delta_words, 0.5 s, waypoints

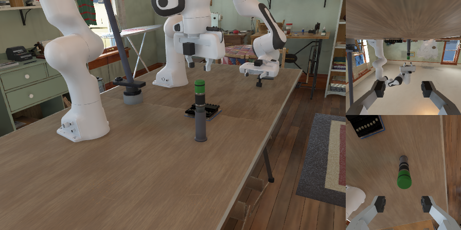R 75 215 909, 3 100 2, 64 0 -77, 60. L 401 400 1410, -61 22 -76, 78 0 -62, 60. Camera 1251, -2 39 92, 100 6 0

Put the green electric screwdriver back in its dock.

R right 1 up 19 near 1 tipaway 0 L right 0 tipaway 0
